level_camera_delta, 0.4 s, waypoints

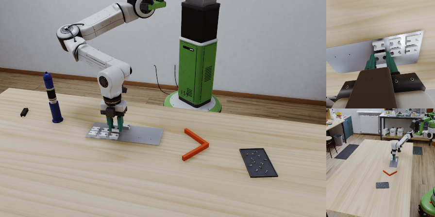R -197 683 950, 1 100 0, -98 1 18, 31. Base. Camera 721, 0 53 85, 100 0 0

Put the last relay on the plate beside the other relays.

R499509500499500500490 B500500500
